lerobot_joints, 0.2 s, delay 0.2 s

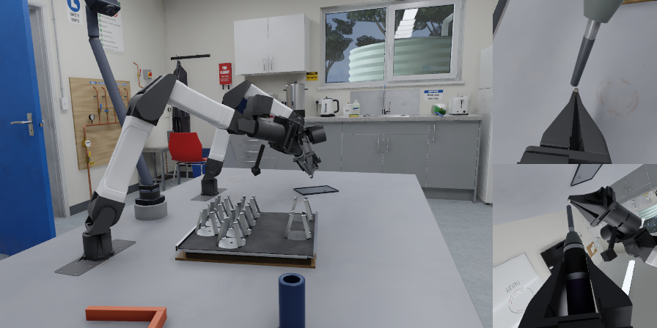R joints 51 26 90 -13 83 12, 417 192 189, 51 83 -24, -80 56 22, 33. L joints -21 17 107 43 52 75, 451 299 91, 39 -51 -77, -92 -12 -38, 1. Camera 672 -941 344, -34 93 -16, 94 34 -3
{"right_j1.pos": 51.2, "right_j2.pos": 26.1, "right_j3.pos": 90.1, "right_j4.pos": -12.5, "right_j5.pos": 83.1, "right_j6.pos": 11.7, "right_grip.pos": 44, "left_j1.pos": -20.6, "left_j2.pos": 17.1, "left_j3.pos": 106.7, "left_j4.pos": 42.8, "left_j5.pos": 51.9, "left_j6.pos": 74.7, "left_grip.pos": 2}

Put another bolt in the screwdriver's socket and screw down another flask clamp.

{"right_j1.pos": 51.2, "right_j2.pos": 26.1, "right_j3.pos": 90.1, "right_j4.pos": -12.5, "right_j5.pos": 83.1, "right_j6.pos": 11.7, "right_grip.pos": 30, "left_j1.pos": -20.2, "left_j2.pos": 17.1, "left_j3.pos": 104.7, "left_j4.pos": 43.6, "left_j5.pos": 51.9, "left_j6.pos": 75.2, "left_grip.pos": 0}
